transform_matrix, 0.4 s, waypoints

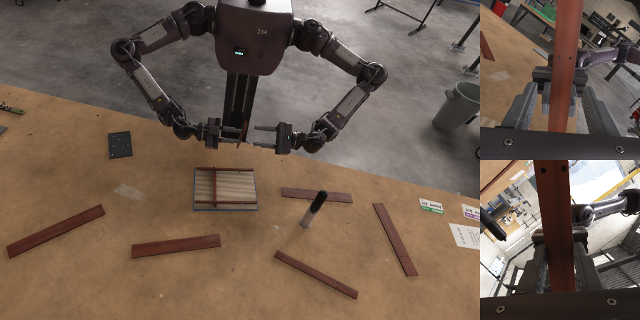R 455 -12 235, 0 100 0, -87 0 50, 28. L 484 51 278, 0 -100 0, -87 0 50, 48. Base. Camera 1231 -79 1038, -63 7 -77, -4 99 12
right matrix: -0.497 -0.868 0.002 0.455 -0.001 0.003 1.000 -0.012 -0.868 0.497 -0.002 0.235; gripper: 0.028
left matrix: 0.501 -0.865 -0.001 0.484 0.002 0.002 -1.000 0.051 0.865 0.501 0.003 0.278; gripper: 0.048
base: 0.000 0.000 0.000

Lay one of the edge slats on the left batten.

right gripper: 0.023
left matrix: 0.496 -0.868 0.008 0.481 0.010 -0.003 -1.000 0.010 0.868 0.496 0.007 0.281
